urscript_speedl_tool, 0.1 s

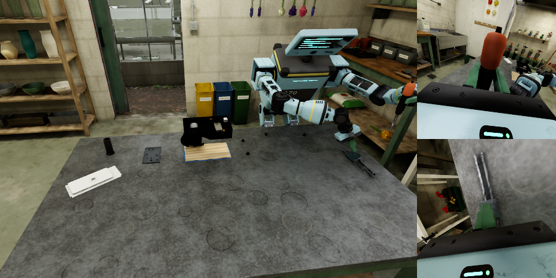R 770 742 1060, 49 85 -17, -87 48 -14, 0. L 840 423 976, -90 0 -44, -44 0 90, 29. Base. Camera 1593, 0 54 84, 100 0 0

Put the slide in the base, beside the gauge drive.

speedl(in_tool([-0.042, -0.059, 0.376, 0.43, 0.14, -0.65]), a=5) # right
rq_move(254) # right
speedl(in_tool([0.000, 0.000, 0.000, 0.00, 0.00, 0.00]), a=5) # left
rq_move(254) # left
set_base([0.000, 0.000, 0.00])
